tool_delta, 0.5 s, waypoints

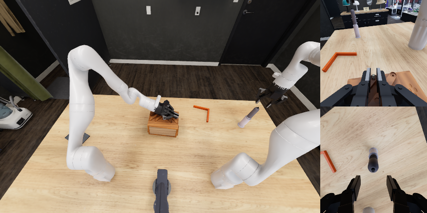R 626 552 488, 0 100 0, 84 0 -55, 50. L 98 660 471, 90 37 -21, -25 5 -97, 10. Camera 1581, 0 77 64, 100 0 0

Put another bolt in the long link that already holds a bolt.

L507499437499496496500
